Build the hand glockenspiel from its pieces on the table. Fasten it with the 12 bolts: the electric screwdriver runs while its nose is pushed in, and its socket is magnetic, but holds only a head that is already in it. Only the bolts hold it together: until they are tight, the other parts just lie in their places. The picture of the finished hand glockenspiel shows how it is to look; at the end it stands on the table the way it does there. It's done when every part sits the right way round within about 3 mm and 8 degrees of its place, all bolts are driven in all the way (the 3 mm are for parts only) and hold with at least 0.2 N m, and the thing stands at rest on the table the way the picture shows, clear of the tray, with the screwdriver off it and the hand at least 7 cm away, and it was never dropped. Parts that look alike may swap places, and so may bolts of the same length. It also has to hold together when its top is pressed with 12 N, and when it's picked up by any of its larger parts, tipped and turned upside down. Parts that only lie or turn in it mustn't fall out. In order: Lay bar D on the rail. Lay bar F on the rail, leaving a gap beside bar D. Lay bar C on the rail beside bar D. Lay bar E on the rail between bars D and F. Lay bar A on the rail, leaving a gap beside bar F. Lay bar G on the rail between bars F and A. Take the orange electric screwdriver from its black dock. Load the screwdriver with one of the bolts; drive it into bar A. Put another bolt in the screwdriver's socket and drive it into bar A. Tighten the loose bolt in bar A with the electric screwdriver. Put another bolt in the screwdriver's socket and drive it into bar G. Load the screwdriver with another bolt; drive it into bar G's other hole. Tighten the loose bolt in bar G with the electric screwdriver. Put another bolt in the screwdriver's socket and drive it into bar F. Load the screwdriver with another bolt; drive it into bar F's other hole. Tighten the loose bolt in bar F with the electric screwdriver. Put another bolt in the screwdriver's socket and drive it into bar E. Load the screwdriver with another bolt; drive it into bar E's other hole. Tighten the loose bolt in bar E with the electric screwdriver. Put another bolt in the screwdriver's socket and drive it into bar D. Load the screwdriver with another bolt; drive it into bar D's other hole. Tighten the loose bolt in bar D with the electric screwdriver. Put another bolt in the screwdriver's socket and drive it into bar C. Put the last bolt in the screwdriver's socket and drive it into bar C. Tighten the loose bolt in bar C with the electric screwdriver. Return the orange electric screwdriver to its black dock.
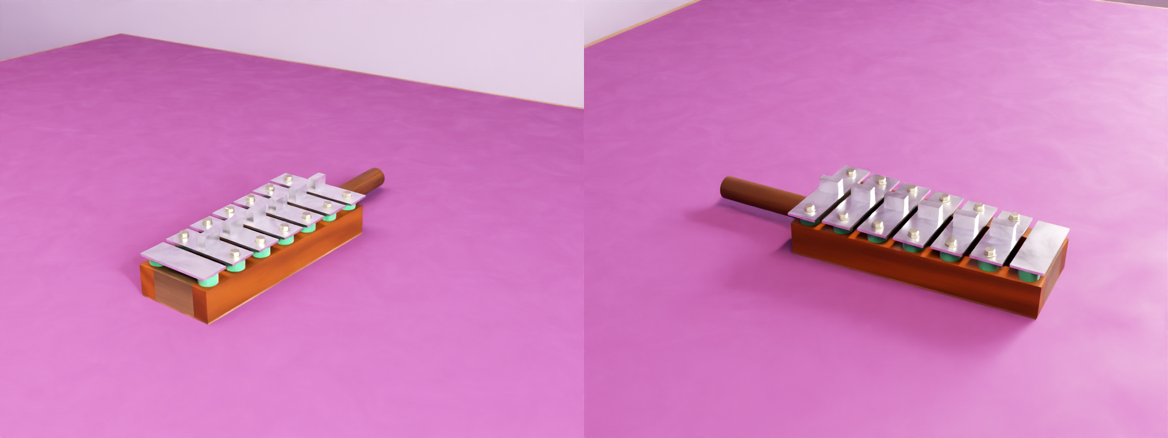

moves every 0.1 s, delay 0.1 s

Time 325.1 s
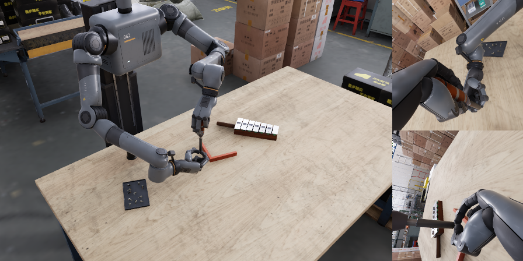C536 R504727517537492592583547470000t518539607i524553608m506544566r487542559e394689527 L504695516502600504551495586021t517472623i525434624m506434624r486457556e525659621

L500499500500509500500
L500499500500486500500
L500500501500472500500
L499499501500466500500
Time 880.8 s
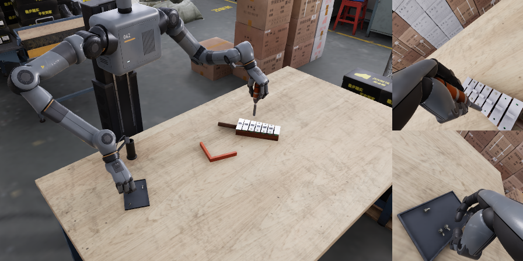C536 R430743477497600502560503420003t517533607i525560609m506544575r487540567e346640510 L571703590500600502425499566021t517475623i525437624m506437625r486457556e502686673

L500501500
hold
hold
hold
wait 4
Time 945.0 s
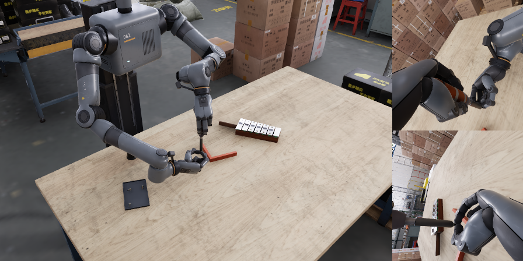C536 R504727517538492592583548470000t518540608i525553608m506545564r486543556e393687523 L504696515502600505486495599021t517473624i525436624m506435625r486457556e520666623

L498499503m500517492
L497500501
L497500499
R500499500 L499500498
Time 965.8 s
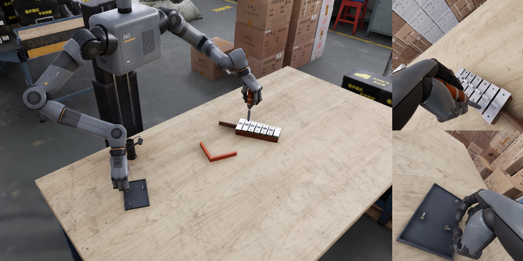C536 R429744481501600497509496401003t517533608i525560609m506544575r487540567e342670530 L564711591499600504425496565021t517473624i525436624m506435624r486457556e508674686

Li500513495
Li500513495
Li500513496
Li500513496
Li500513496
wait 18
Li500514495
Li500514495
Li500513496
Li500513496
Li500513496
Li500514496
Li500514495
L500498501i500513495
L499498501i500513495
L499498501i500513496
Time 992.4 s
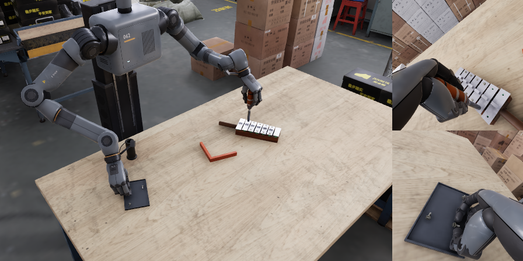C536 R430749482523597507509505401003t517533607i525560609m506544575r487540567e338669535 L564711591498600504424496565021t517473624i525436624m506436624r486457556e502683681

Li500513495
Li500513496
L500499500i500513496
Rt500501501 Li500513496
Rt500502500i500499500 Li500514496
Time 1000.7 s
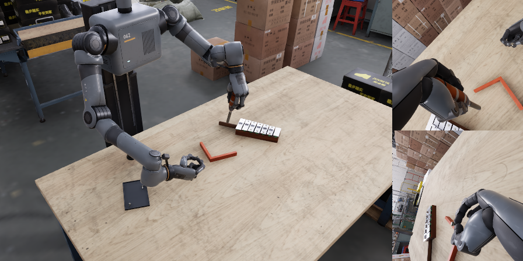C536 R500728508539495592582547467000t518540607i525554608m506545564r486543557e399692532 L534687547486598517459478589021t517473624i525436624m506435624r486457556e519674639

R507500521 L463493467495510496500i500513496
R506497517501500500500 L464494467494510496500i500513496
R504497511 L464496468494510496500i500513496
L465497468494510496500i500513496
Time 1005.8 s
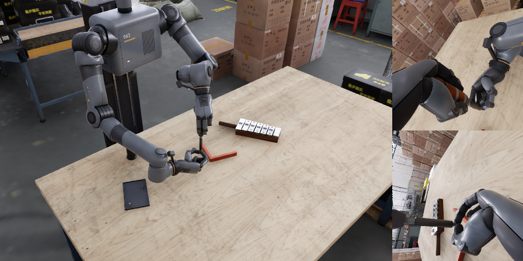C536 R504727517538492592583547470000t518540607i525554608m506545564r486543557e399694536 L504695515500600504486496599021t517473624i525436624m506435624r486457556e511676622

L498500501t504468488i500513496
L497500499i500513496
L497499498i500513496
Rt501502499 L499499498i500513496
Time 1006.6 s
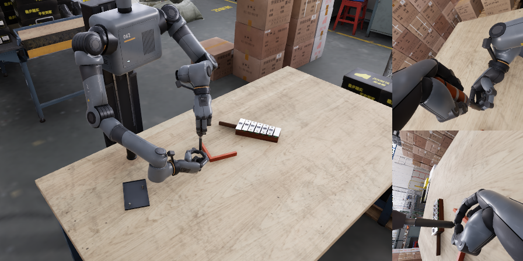C536 R504727517538492592583547470000t518540607i525553608m506545564r486543557e399694536 L503695515500600504486496599021t517473624i525436624m506436624r486457556e511676621

L500499502500502500500i500513496
L498499501500509500500i500513496
L498500501500517500500i500513495
L499500501500525500500i500513495
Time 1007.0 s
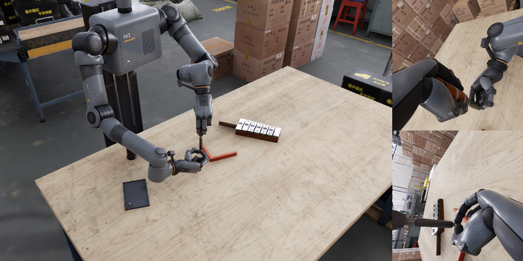C536 R504727517538492592583547470000t518540607i525553608m506545564r486543557e399694536 L503695515500600505496495600021t517473624i525436624m506435624r486457556e513675622

L500499501500530500500i500513496
L500499500499532500500i500513496
L499499500499532501500i500513496
L499499501500530501500i500513496
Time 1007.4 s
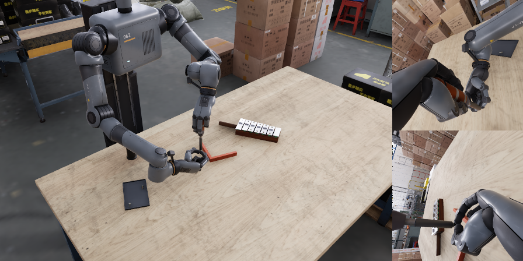C536 R504727517538492592583547470000t518540607i525553608m506545564r486543557e399694536 L503695516502600504540496592021t517473624i525436624m506436624r486457556e517669620

Ri500497498m500499501r500500501 L500499501500521500500i500513496
Rm500499502 L500499500500499500500i500513496
Rt501503499i500496497m500500501 L500499500500479500500i500513496
Rt501502500i500497498 L500500500500469500500i500513496
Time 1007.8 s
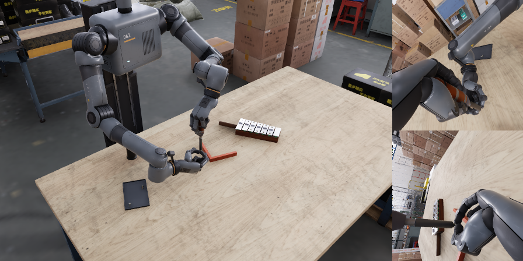C536 R504727517538491592583547470000t518540607i525553608m506544565r486543557e399694536 L503695515502600504552495585021t517473624i525436624m506435624r486457556e517669620

Rm500500501 L500499500500465500500i500513495
Rr500499501 L500499500499463500500i500513495
L499500499499464500500i500513496
L499500499500466500500i500513496
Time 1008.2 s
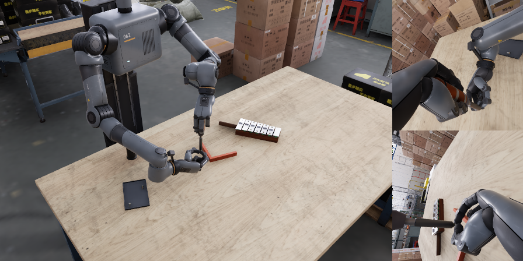C536 R504727517538492592583547470000t518540607i525554608m506544566r487542558e399694536 L504695516500600504502496600021t517473624i525436624m506435624r486457556e513674622

L500500500500470499500i500513496
L500500500500477499500i500513496
L500499500500487500500i500513496
L500499500500501500500i500513496
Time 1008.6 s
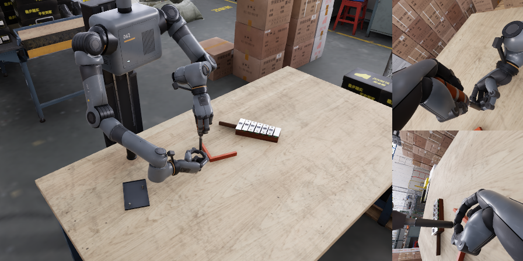C536 R504727517538492592583547470000t518540607i525554608m506544566r487542558e399694536 L503695515498600504463496593021t517473624i525436624m506435624r486457556e509677620

Rt500502499i500496497 L500499500500511500500i500514495
L500499501500514500500i500514495
L500499502500514500500i500514495
L499499502500511500500i500513496
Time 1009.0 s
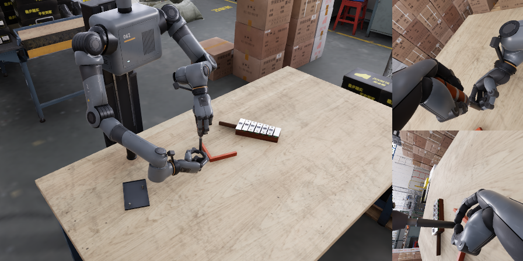C536 R504727517538492592583547470000t518540607i525554608m506544566r487542558e399694536 L503696515499600504477496597021t517473624i525436624m506435624r486457556e511676622

L498500500500507500500i500513496
L498500499i500513496
L499500499500501500500i500513495
L500500499i500513495
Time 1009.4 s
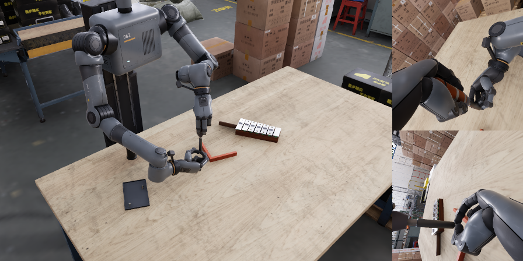C536 R504727517538492592583547470000t518540607i525554608m506544566r487542558e399694536 L503696515500600504486496599021t517473624i525436624m506435624r486457556e512676622

L501500500i500513496
Li500513496
L500500501i500513496
Li500513496
Li500513496
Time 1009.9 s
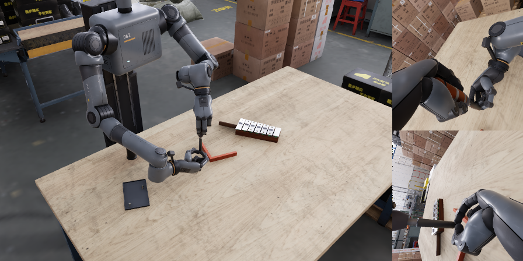C536 R504727517538492592583547470000t517540607i525554608m506544566r487542558e399694536 L503696515499600504486496599021t517473624i525436624m506435624r486457556e512676622

Li500513496
Li500513496
Li500513496
Li500513496
Li500513495e477518495
Li500513495
Li500513496
Li500513496
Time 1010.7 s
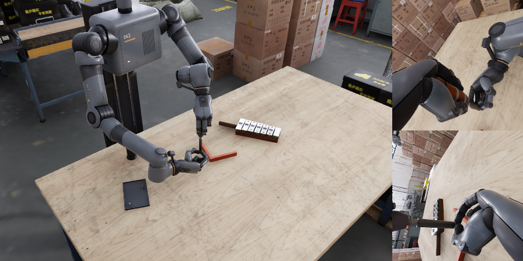C536 R503727517538492592583547470000t517540607i525554608m506544566r487542558e398694536 L503696515499600504486496599021t517473624i525436624m506435624r486457556e506680621

Li500513496
Li500513496
Li500513496
Rt502502500 Li500513496
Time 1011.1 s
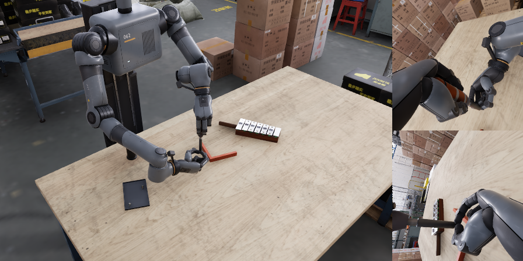C536 R504727517538492592583547470000t517540607i525554608m506544566r487542558e399694536 L503696515499600504486496599021t517473624i525436624m506435624r486457556e506680621

Li500513496
Li500513496
Li500513496
Li500513496
Rt501502499 Li500513495
Li500513495
Li500513496
L500499500i500513496
Li500513496
L500499501i500513496
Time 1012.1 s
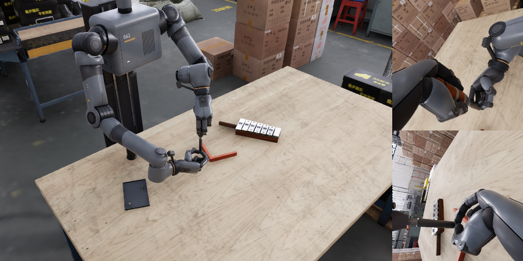C536 R504727517538492592583547470000t518541607i525554608m506544566r487542558e399694536 L503696515499600504486496599021t517473624i525436624m506435624r486457556e506680621

L499499502i500513496
L499499501i500513496
L498500499i500514496
L499499498i500514496
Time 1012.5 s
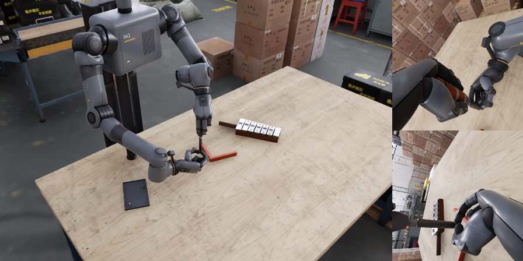C536 R504727517538492592583547470000t518541607i525554608m506544566r487542558e398694536 L503696515499600504486496599021t517473624i525436624m506435624r486457556e506680621

Ri500496498 L501499497i500513495
L502499498i500513495
L502499501i500513495
L502499502i500513496
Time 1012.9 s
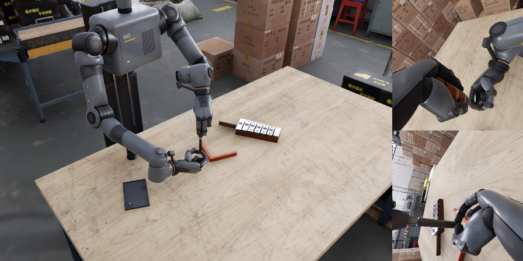C536 R504727517538492592583547470000t518541607i525554608m506544566r487542558e399694536 L504696515499600504486496599021t517473624i525436624m506435624r486457556e506680620

L501500503i500513496
L499500503i500513496
L498499502i500514495
L498499500i500514495
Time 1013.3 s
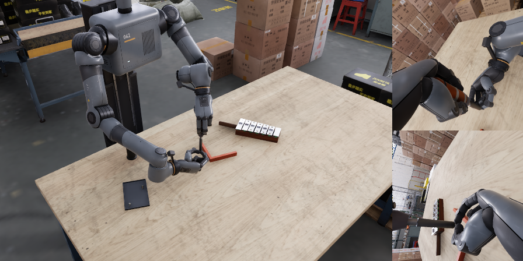C536 R504727517538492592583547470000t518540607i525553608m506544566r487542558e398694536 L504696516499600504486496599021t517473624i525436624m506435624r486457556e506680621

L499500499i500513496
L499500499500506499500i500513496
L500499499500514500500i500513496
L501499500500522500500i500513496
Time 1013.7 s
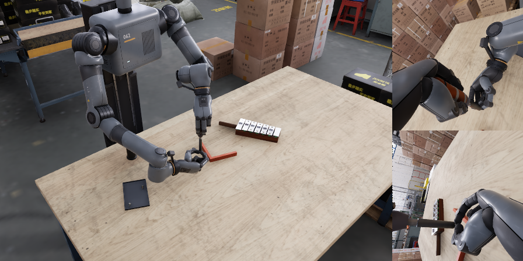C536 R503727517538492592583547470000t518540607i525554608m506544566r487542558e398694536 L503696515500600504496496600021t517473624i525436624m506435624r486457556e507679621

L500499501500529500500i500513495
L500500501500532500500i500514495
L500499501500532500500i500514496
L500499501500530500500i500513496
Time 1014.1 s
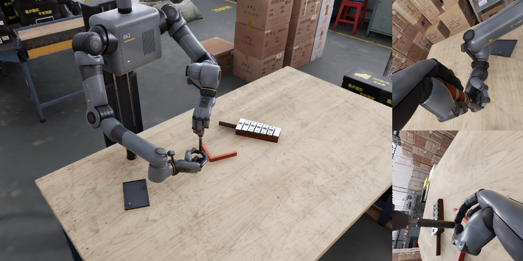C536 R504727517538492592583547470000t518540607i525554608m506544566r487542558e398694536 L503696515502600504541495591021t517473624i525436624m506435624r486457556e512674619

L500499500499527501500i500513496
L500499500500509501500i500513495
L500500500500486500500i500513495
L500500500500472499500i500513495
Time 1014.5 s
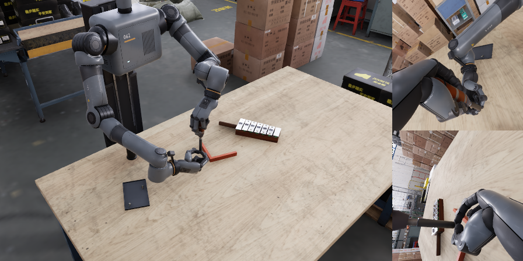C536 R504727517538492592583547470000t518540607i525554608m506544566r487542558e398694536 L503696515502600504551496586021t517473624i525436624m506435624r486457556e513672618

L500499501500466500500i500513496
L500499500499464500500i500513496
L499500500499464499500i500513496
L499500499500465499500i500513496
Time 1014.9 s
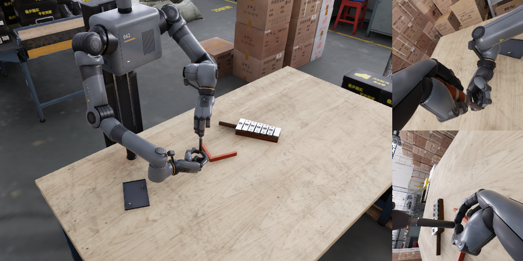C536 R504727517538492592583547470000t518540607i525554609m506544566r487542558e399694536 L504696515500600504501496600021t517473624i525436624m506435624r486457556e509678621

L499500499500467500500i500513496
L500499500500474500500i500513496
L500500500500483500500i500513496
L500500500500496499500i500514496
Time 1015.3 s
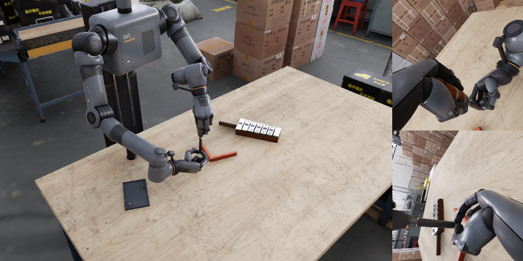C536 R504727517538492592583547470000t518540607i525554609m506544566r487542558e398694536 L504696515498600504462496593021t517473624i525436624m506435624r486457556e504681619

L500500500500508499500i500513496
L500499501500514500500i500513495
L501499502500514500500i500513495
L500499502500512500500i500513495
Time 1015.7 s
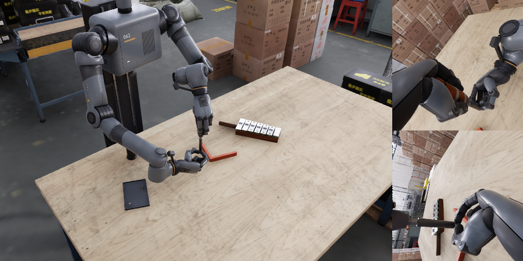C536 R504727517538492592583547470000t518540607i525554609m506544566r487542558e399694536 L504696515500600504477496597021t517473624i525436624m506435624r486457556e506680621

L498500501500509500500i500513496
L498500500500505500500i500513496
L498499499i500513496
L500499499i500513496
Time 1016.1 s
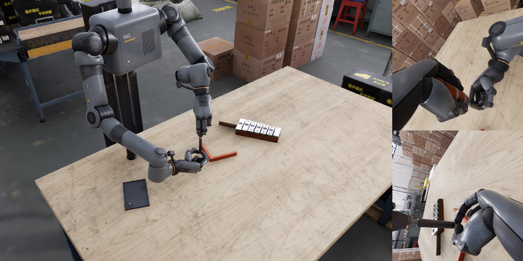C536 R504727517538492592583547470000t518540607i525554609m506544566r487542558e398694536 L503696515500600504486496599021t517473624i525436624m506435624r486457556e507679621

L501499499i500513496
L501500500i500513496
L500499501i500513496
Li500513496
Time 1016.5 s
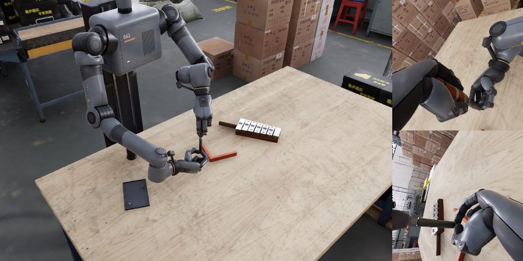C536 R504727517538492592583547470000t518540607i525554609m506544566r487542558e398694536 L504696515500600504486496599021t517473624i525436624m506435624r486457556e507679621

Li500514496
Li500514496
Li500513495
Li500513495
Li500513495
Li500513496e483510497
Li500513496
L499500500i500513496
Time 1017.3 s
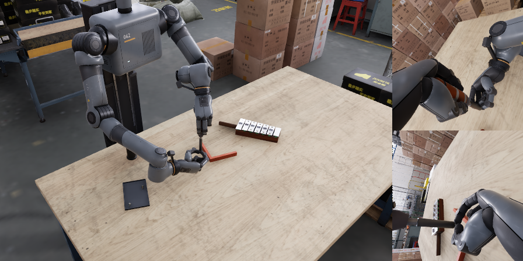C536 R504727517538492592583547470000t518540607i525554609m506544566r487542558e399694536 L504696515499600504486496599021t517473624i525436624m506435624r486457556e503682620

Li500513496
Li500513496
Li500513496
Li500513496
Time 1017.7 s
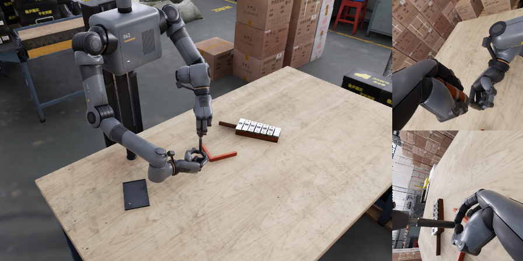C536 R504727517538492592583547470000t518540607i525554609m506544566r487542558e399694536 L503696515500600504486496599021t517473624i525436624m506435624r486457556e503682620

Li500513496
Li500513495
Li500513495
Li500513496
Li500513496
Li500513496
Li500513496
Li500513496
Li500513496
R500500500 Li500513496
R500501500t501502500 Li500513496
R500503501 Li500514496
R499504501i500497498 Li500514496
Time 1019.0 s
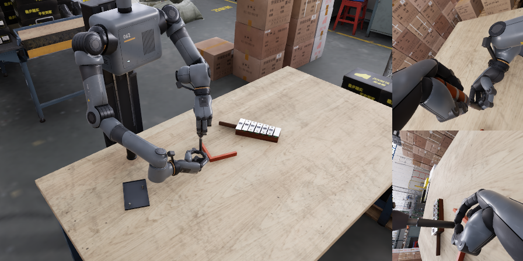C536 R504728517538491592583547470000t518540607i525553609m506544566r487542558e399694536 L504696515500600504486496599021t517473624i525436624m506435624r486457556e503682620

R499505500t500501500m500500501r500500501 Li500514495
R498506498 Li500513495
R498505496m500500502 Li500513495
R497504494t500502499i500499500r500500501 Li500513496
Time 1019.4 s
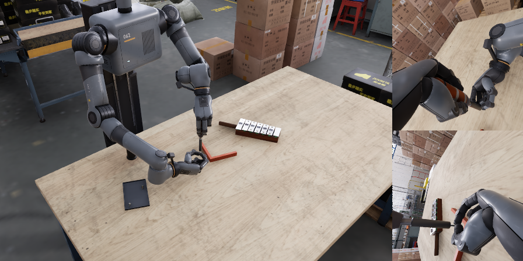C536 R503730516538491592583547470000t518540607i524552607m506544567r487542559e400693535 L504696515500600504486496599021t517473624i525436624m506435624r486457556e503682620

R497503495 Li500513496
R500499501r500500501 Li500513496
Li500514495
Lt503468488i500514495
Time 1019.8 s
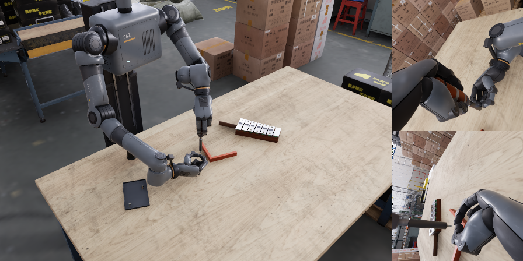C536 R503730516538492592583547470000t518541607i524552608m506544568r487542560e400693535 L504696515500600504486496599021t517473624i525436624m506435624r486457556e503682620

Li500514496
Li500513496
Li500513496
R500500500 Li500513495
Li500513495
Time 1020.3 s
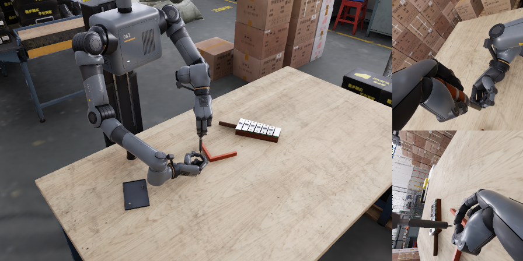C536 R503730515538492592583547470000t518541607i524552608m506544568r487542560e400693535 L504696515500600504486496599021t516473624i525436624m506435624r486457556e503682620

Lt504468488i500513495
Rm500500501 Li500513496
Rr500500501 Li500513496
Li500513496
Li500513496
Li500513496
Li500513495
Li500513495
Li500513495
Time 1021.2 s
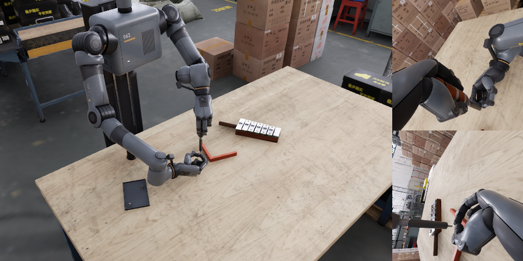C536 R503730515538492592583547470000t518541607i524552608m506544569r487542561e400693535 L504696515500600504486496599021t517473624i525436624m506435624r486457556e503682620

Li500513496
Li500513496
Li500513496
Li500513496
Li500513496
Li500513496
Li500513495
Li500513495
Li500513496
Li500513496
Li500513496
Li500513496
Li500513496
Li500513496
Li500513495
Li500513495
Li500513495
Li500513496
R499500499 L500498500i500513496
R497500494t500499500i500501500m500499501r500499501 L501492501i500513496e508494500
